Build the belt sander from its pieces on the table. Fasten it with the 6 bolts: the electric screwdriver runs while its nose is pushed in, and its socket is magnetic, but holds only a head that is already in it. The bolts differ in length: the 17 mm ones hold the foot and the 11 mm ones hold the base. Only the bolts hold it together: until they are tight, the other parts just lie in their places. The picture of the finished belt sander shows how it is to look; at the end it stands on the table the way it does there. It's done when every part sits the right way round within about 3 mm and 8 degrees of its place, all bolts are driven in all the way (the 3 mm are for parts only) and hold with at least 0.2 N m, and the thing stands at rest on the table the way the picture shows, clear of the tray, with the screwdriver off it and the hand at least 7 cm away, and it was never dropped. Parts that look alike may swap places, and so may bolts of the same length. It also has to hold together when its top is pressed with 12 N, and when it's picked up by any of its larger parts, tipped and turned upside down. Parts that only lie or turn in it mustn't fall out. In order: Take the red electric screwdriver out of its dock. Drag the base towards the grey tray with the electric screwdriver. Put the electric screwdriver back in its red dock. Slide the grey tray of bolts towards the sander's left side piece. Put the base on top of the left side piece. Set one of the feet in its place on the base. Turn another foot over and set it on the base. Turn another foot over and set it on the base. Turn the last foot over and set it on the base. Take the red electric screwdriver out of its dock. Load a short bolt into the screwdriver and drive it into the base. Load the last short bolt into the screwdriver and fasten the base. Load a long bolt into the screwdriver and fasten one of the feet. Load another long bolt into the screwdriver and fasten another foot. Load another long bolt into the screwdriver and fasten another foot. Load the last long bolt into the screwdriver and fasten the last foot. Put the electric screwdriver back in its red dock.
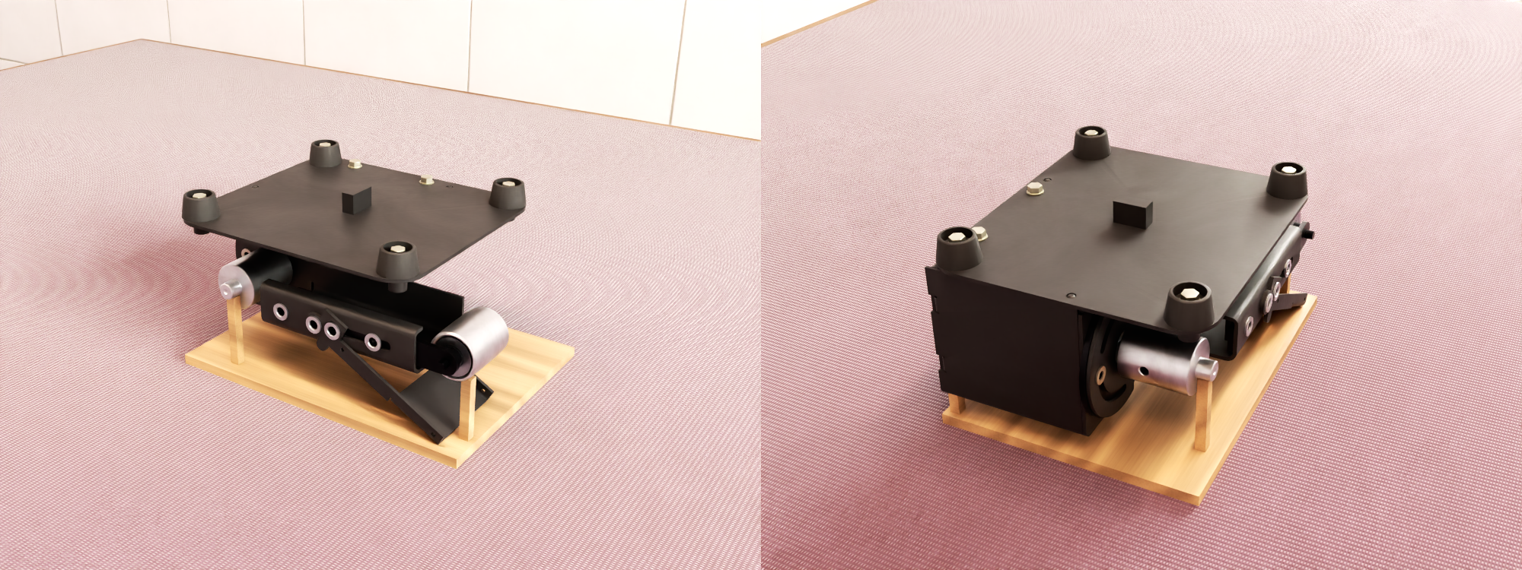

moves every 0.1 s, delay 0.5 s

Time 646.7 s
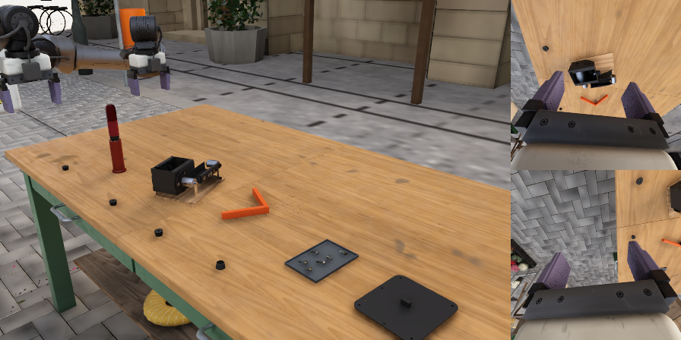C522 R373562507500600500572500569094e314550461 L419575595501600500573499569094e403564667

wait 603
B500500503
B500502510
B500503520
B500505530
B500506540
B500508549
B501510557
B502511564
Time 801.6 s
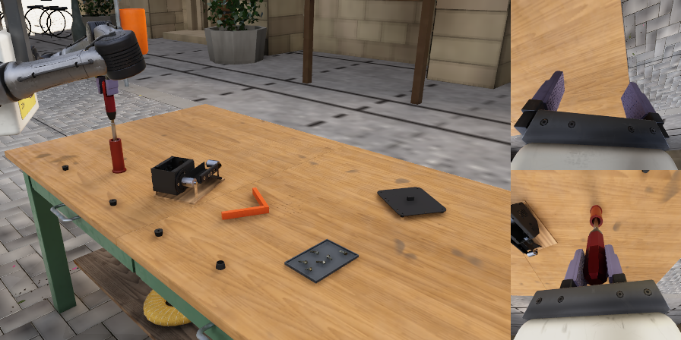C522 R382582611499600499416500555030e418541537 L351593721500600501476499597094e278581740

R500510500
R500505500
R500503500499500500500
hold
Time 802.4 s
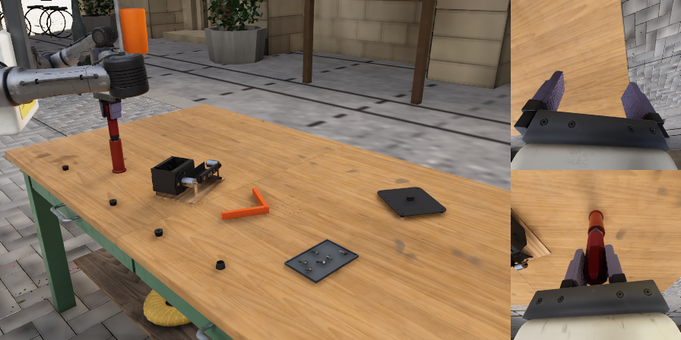C522 R382599611498600499417499555030e419551538 L350593721500600501476499597094e278581740

hold
hold
hold
R501501499499500499516
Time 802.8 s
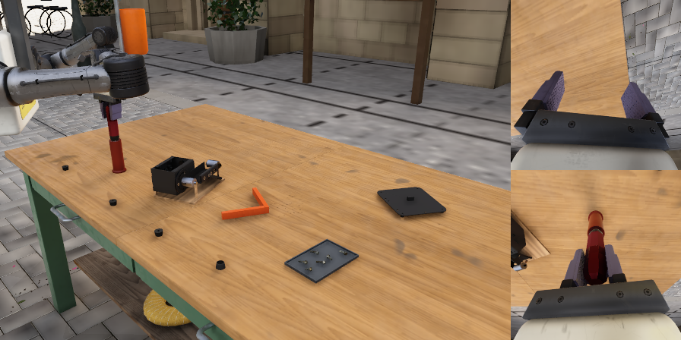C522 R381600611498600499417499555030e419551538 L351593721500600501476499597094e278581740

hold
hold
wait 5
R500500500
hold
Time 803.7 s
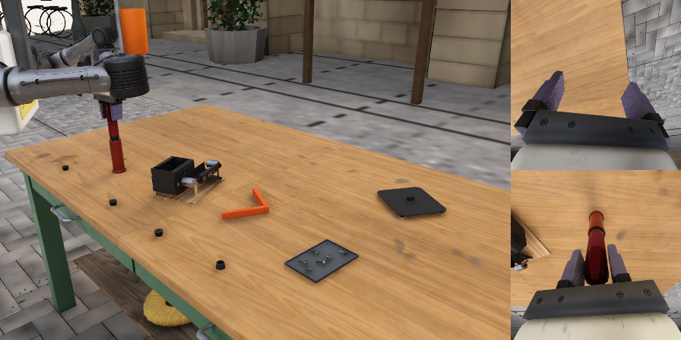C522 R382600611498600498417500555046e419551538 L351593721500600501476499597094e279581740

hold
hold
hold
hold
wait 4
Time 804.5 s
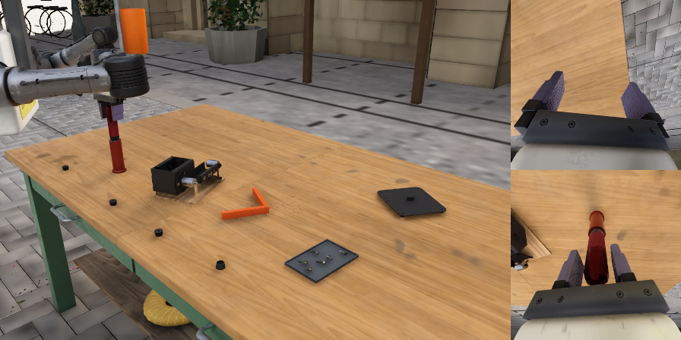C522 R382600611499600498417500555046e419551538 L351593721500600501476499597094e278581740

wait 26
R500497500
R500492500
R500483500
R499474500e498481499
R499468500
R500467500
R501472501
R501481501
R500490500
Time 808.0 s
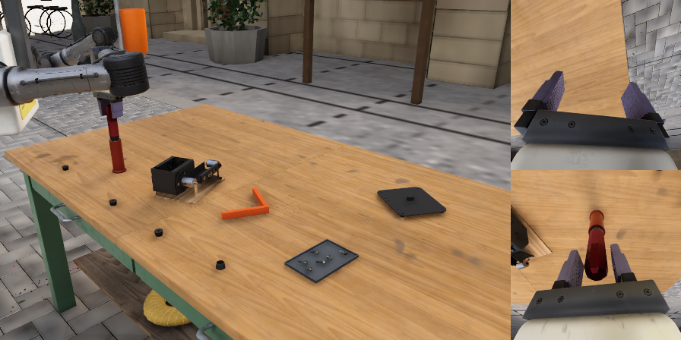C522 R382595611499600498417500555046e418547538 L351593721500600501476499597094e279581740

R500496500
R500499500
hold
hold
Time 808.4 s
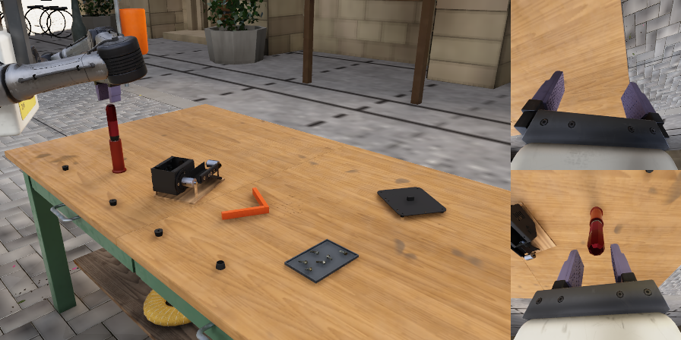C522 R382583611499600498416500555046e417540538 L351593721500600501476499597094e279581740

hold
R500498500 L500498500
R500493500e500491499 L500493500e499492499
R500485500 L500485500
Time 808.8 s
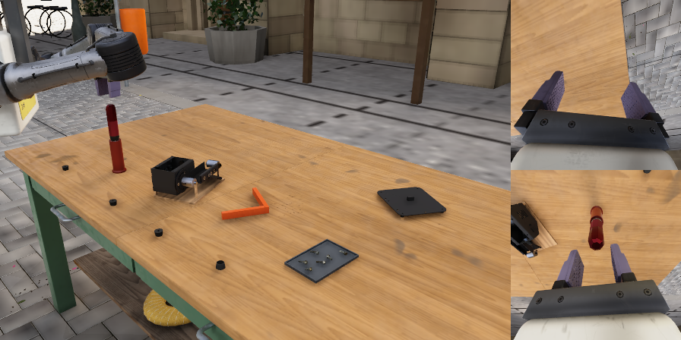C522 R382581611499600498417500555046e417539538 L351593721500600501476499597094e279581740

R500477500e500476499 L500477500e499476499
R500473500e501472500 L500473500e499471499
R500468501e502466500 L500468501e499466498
R500471501e503469501 L500470500e499470497
R500472500e503471500 L500472500e499472496
R500477499e504476500 L500478500e499477496
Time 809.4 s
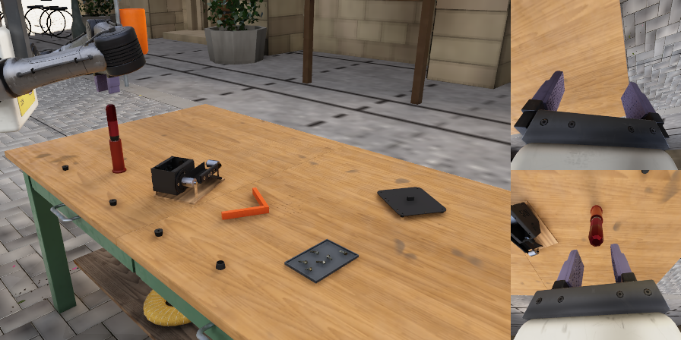C522 R382576611498600498417500555046e417534538 L351588720500600501476499597094e279576740

R500486499e504484500 L500486500e499485495
R500495500
R500499500
hold
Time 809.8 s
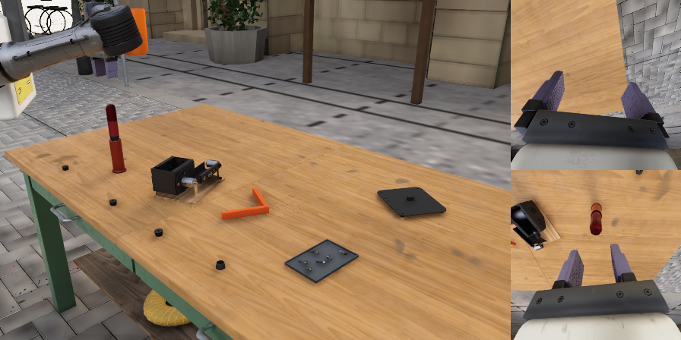C522 R382563611499600498417500555046e416521537 L351575721501600501476499597094e279563741

hold
hold
hold
hold
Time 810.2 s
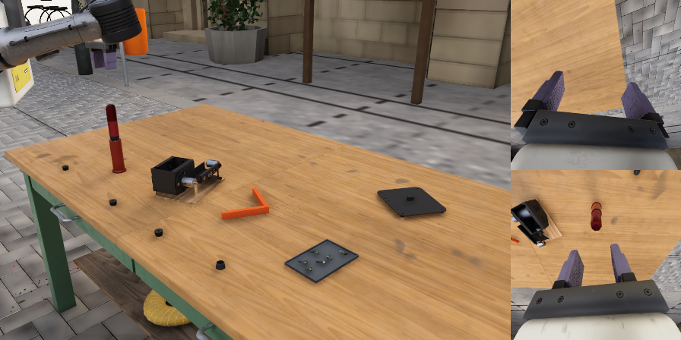C522 R382560611499600498416500555046e417517538 L351572721500600501476499597094e278559740

B504502501
B510506502
B518511504
B526515506
B534518507
B541522509
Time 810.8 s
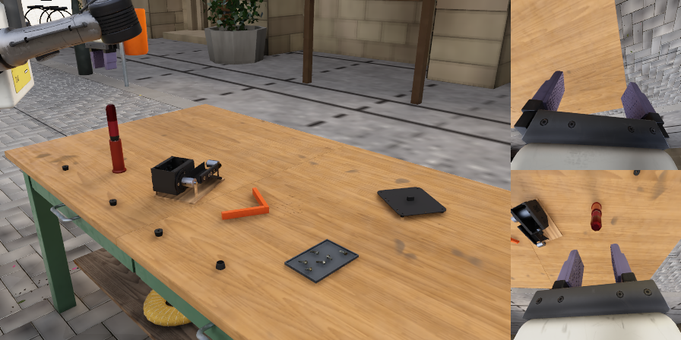C522 R382559611499600498417500555046e417517538 L350571721500600501476499597094e279559741

B547525510
B552528511
B556530512
B560531513
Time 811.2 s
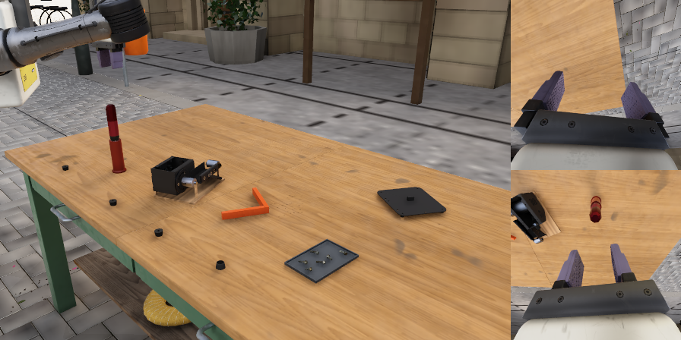C522 R388560618499600498416500554046e426517547 L355571728500600501474499597094e285559748

B564532514
B567533514
L501499501 B568533514
B567531514
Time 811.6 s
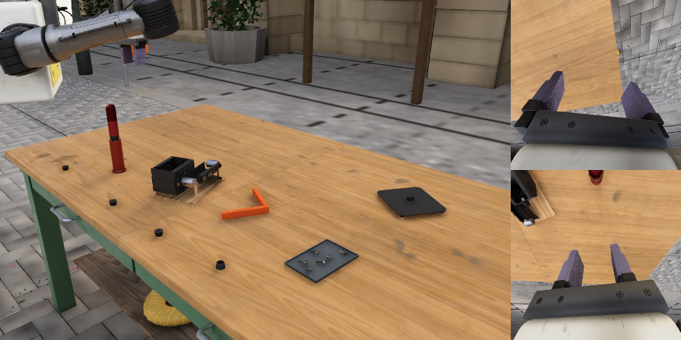C522 R404559636499600498414500552046e445517567 L368571744500600501472499596094e297559763

B566530514
B565529513
B562527512
B558524512
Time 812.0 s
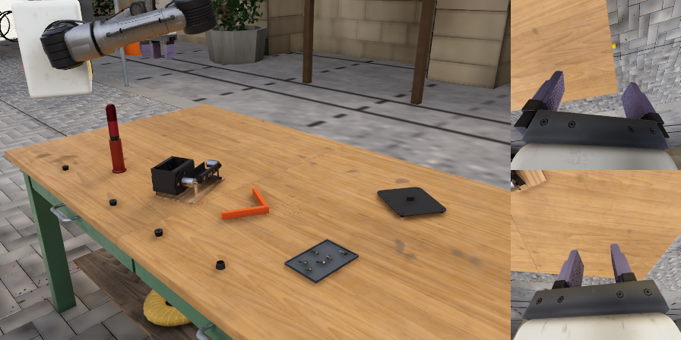C522 R425559660499600498412500548046e469517593 L385571766500600501468499595094e313559783

B553522511
B548519510
B541516508
B534513507
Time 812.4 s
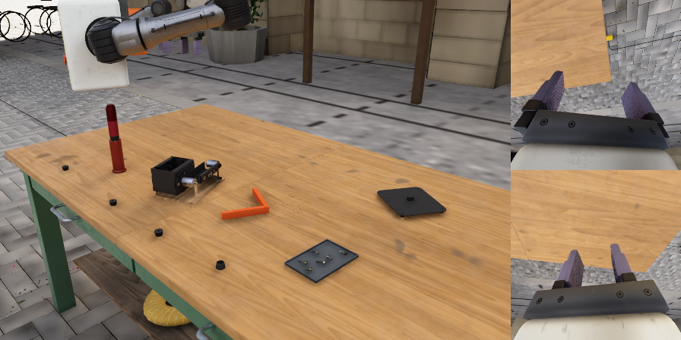C522 R445559683499600498411500545046e492517617 L401571788500600501464499593094e329559802

B526510506
B518507504
B510504502
hold
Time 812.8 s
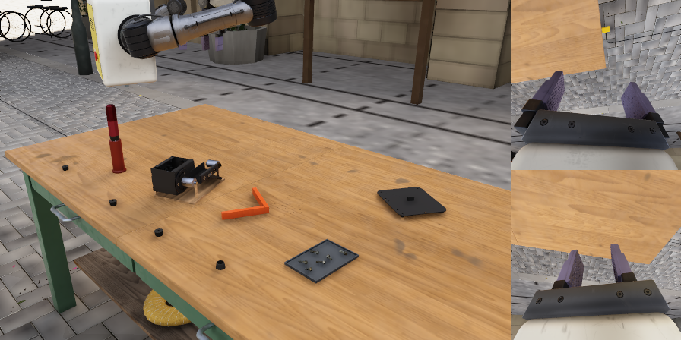C522 R461559701499600498409500542046e509517636 L414571805500600501461499592094e341559815

hold
hold
hold
hold
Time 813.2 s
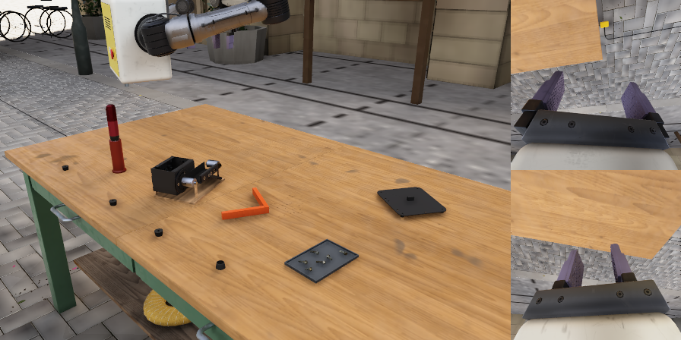C522 R469559710499600498409500541046e515517643 L420571813500600501460499592094e346559821

hold
hold
hold
hold
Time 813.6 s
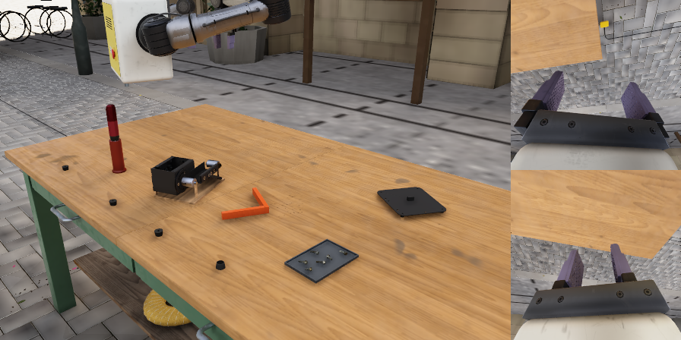C522 R469559710499600498409500540046e515517643 L420571813500600501460499592094e345559821

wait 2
R500501500 L500501500
R500505500 L500505500
R500512500e500512500 L500512500e500512500
R500516500 L500516500
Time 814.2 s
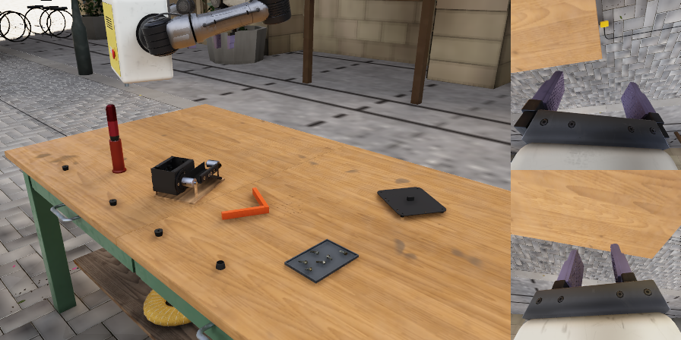C522 R469559710499600498409500541046e515517643 L420571813500600501460499592094e346559821

R500514500e499515500 L500514499e501515501
R500505500 L500505500
hold
hold
hold
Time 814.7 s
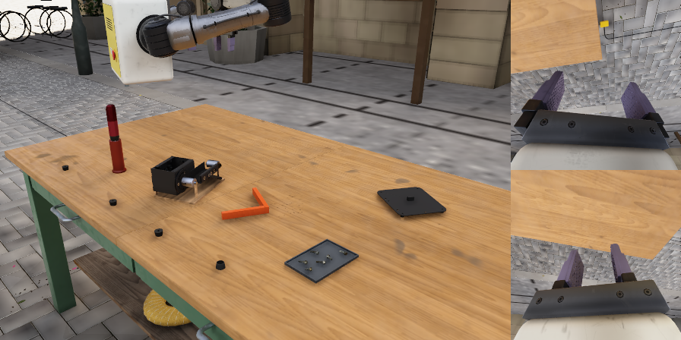C522 R469564710499600497409500540046e516521643 L420576813500600501460499592094e345563820

hold
hold
hold
hold
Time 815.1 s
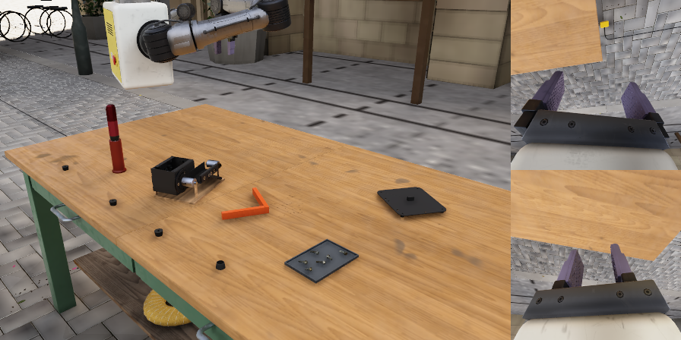C522 R469565710499600498409500541046e516522643 L420577813500600501460499592094e346565821

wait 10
R501500499500500500466
R504502492500499500500
R509505482499498499500
R517508468498497499500
R523509458498496498500
R528511452497495498500
R529511452497495498500
R528511452497494498500
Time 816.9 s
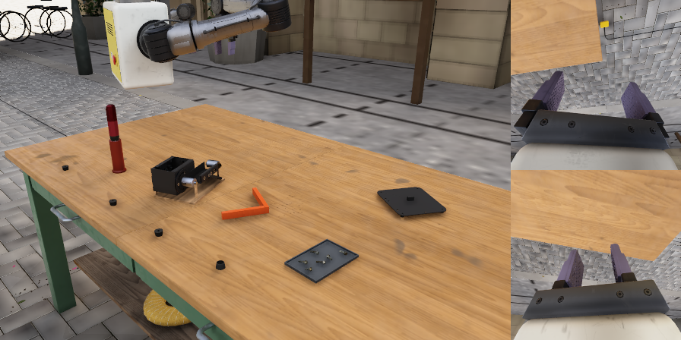C522 R470566708499600498408500540046e516523640 L420577813500600501460499592094e346565821

R528510452496493497500
R527510451496493497500
R526509452496493497500
R525509452495493498500
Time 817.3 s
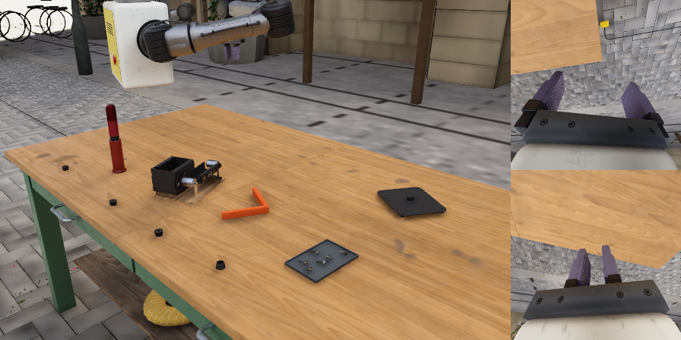C522 R480570691502600494406503534013e517528618 L420577813500600501460499592094e346565821

R525509453495492498500
R524509452495492497500
R523509451495492497500
R523509450494492497500
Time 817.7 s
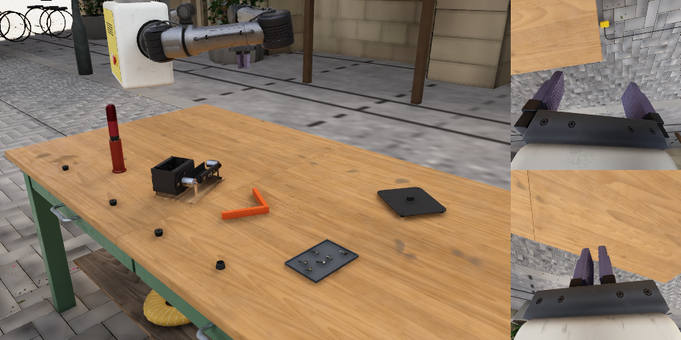C522 R491574671506599491403508525012e513533595 L420577813500600501460499592094e346565821

R523510450494492497500
R522510450494491498500
R521510450494491498500
R520510449494491498500
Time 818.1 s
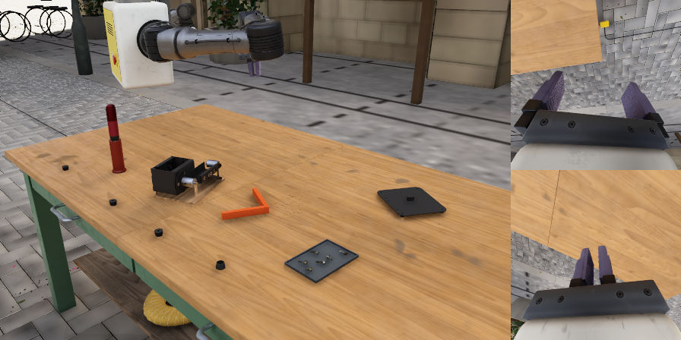C522 R501578651510598485402512513012e502538575 L420577813500600501460499592094e346565821

R520510449493491498500
R520510448493491498500
R520511448493491497500
R520511447493491498500
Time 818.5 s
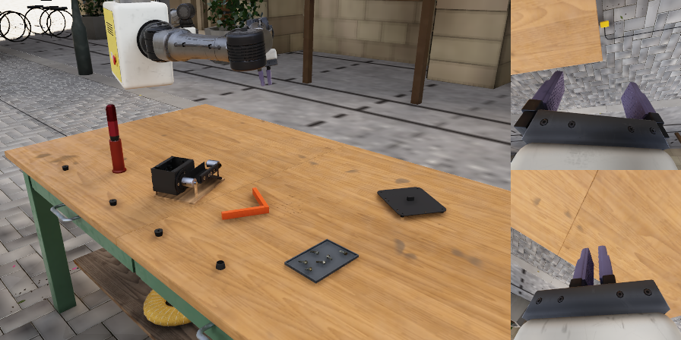C522 R510582631515597479401516500012e488541558 L420577813500600501460499592094e346565821

R519511447493491498500e467505483
R517510447493491498500
R515510448493491498500
R515509447493492499500e472502489
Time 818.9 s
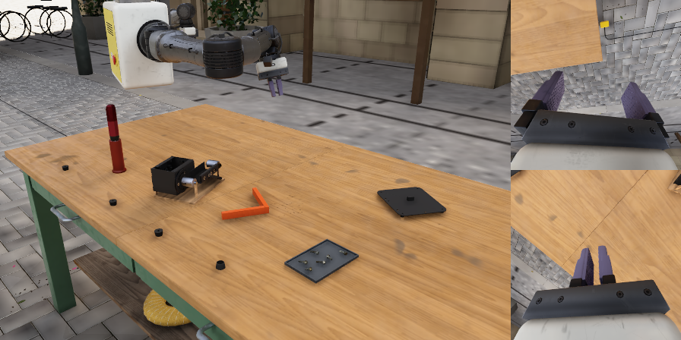C522 R519586610521594473403517486012e473543547 L420577813500600501460499592094e346565821

R514511446493492499500
R513510447493492499500
R512510448493492499500e479501494
R510511449493492499500 Le498497499
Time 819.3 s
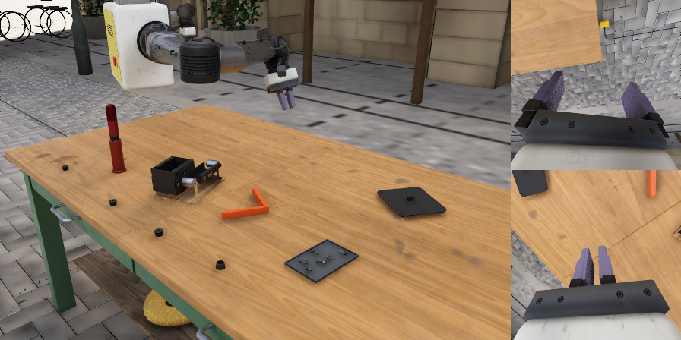C522 R526590588527591467406518472012e460544540 L420577813500600501460499592094e346565821

R509512449493493499500e482502496
R508512448493493499500
R508515447493493499500
R508513445493494499500
